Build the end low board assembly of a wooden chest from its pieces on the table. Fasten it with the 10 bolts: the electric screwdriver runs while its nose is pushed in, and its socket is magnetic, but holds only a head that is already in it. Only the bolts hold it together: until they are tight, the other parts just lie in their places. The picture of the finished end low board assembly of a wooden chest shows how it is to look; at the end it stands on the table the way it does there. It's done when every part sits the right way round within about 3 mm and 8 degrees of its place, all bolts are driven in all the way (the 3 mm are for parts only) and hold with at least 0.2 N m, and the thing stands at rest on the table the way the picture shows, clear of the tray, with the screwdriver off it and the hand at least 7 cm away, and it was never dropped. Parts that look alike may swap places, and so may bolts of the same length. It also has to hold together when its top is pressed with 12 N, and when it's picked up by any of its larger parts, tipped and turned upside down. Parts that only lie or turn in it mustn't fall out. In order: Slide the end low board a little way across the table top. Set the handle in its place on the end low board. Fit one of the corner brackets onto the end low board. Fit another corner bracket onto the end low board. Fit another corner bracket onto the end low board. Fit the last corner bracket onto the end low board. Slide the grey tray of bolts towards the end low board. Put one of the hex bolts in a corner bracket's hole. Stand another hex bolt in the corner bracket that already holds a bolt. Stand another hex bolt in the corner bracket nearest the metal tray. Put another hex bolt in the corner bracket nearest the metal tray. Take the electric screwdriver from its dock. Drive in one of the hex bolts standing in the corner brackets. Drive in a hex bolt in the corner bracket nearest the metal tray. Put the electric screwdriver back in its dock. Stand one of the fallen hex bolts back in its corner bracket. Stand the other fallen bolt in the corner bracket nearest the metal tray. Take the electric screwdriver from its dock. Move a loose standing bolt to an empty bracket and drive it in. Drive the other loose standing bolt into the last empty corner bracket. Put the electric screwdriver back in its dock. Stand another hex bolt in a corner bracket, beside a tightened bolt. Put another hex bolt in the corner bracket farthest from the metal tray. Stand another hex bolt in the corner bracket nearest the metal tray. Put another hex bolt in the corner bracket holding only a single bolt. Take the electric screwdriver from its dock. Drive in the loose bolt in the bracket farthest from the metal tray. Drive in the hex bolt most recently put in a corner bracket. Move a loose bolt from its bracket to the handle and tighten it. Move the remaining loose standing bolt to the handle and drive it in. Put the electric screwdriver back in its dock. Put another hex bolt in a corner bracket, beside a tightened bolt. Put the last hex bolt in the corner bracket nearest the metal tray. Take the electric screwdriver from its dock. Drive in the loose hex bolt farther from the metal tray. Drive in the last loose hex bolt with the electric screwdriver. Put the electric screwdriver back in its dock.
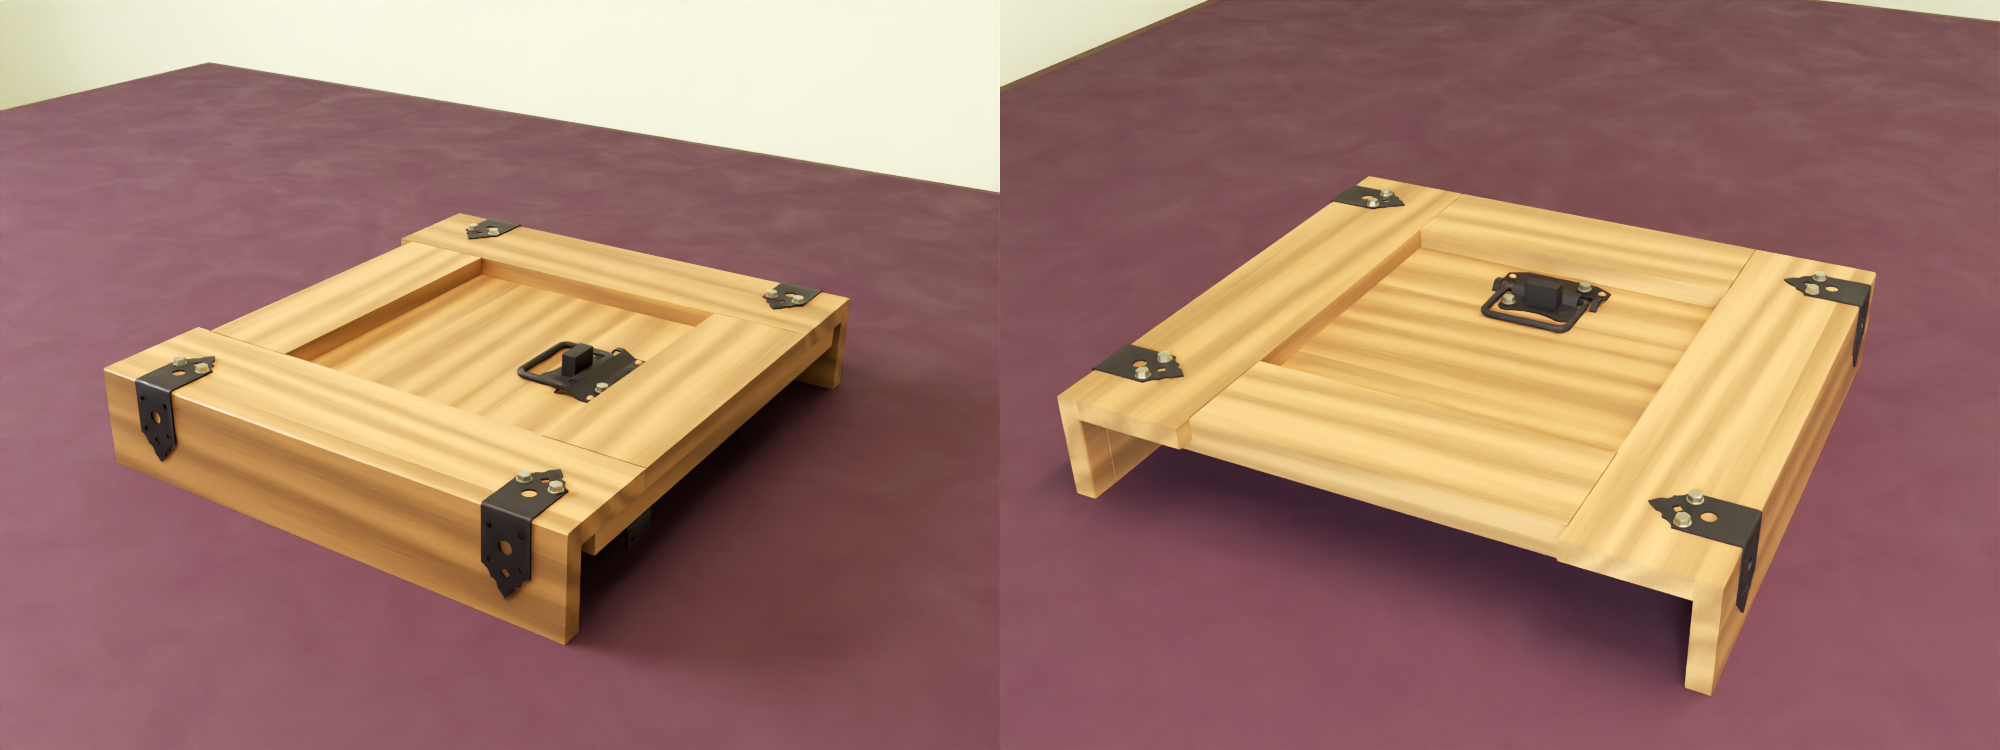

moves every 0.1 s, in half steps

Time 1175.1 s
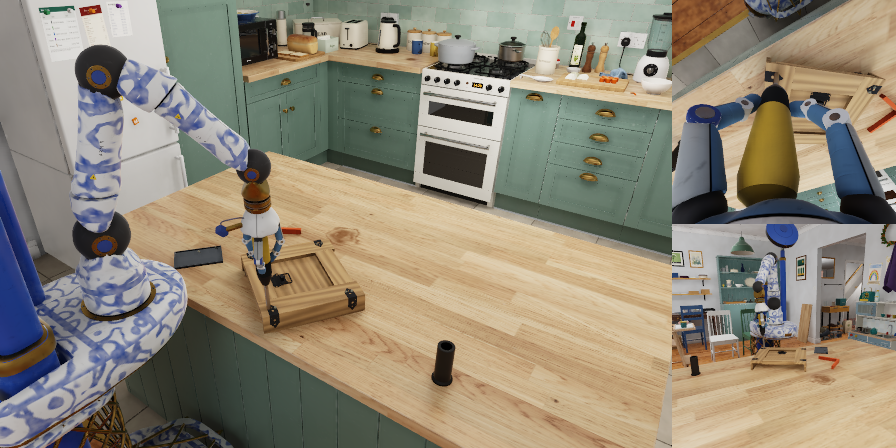C530 R457667502501599511499489599027t500463646i514505646m487505646e395551480

R501496504497500500500
R500498506497500500500
R498498504497500500500
R498498504497500500500
R500498506497500500500
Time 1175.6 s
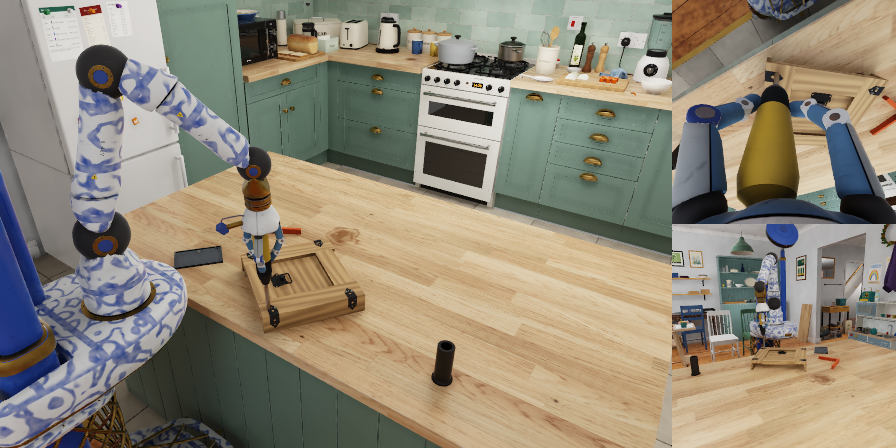C530 R457667503501600508499492600027t500463646i514505646m487505646e395551481

R500498506497500500500
R500498506497500500500
R500496506
R500498506497500500500
R498498504497500500500
